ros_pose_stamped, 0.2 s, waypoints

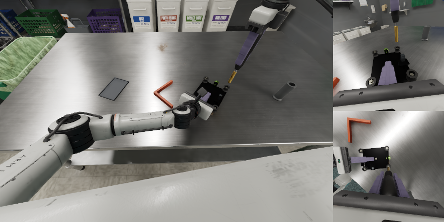R 524 -377 204, 0 0 -100, 53 -84 0, 34. L 493 -270 44, 61 -68 -40, -75 -67 0, 0. Camera 140 -12 490, 55 -9 -83, -17 -99 0
right_pose: {position: {x: 0.5235, y: -0.3772, z: 0.2039}, orientation: {x: 0.960, y: 0.278, z: 0.002, w: 0.000}}
right_gripper: {position: 0.0344}
left_pose: {position: {x: 0.4934, y: -0.2699, z: 0.0445}, orientation: {x: 0.763, y: -0.342, z: 0.501, w: 0.223}}
left_gripper: {position: 0.0000}

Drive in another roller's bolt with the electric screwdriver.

right_pose: {position: {x: 0.5347, y: -0.3670, z: 0.2049}, orientation: {x: 0.944, y: 0.331, z: 0.001, w: 0.002}}
right_gripper: {position: 0.0245}
left_pose: {position: {x: 0.4932, y: -0.2695, z: 0.0434}, orientation: {x: 0.765, y: -0.343, z: 0.498, w: 0.222}}
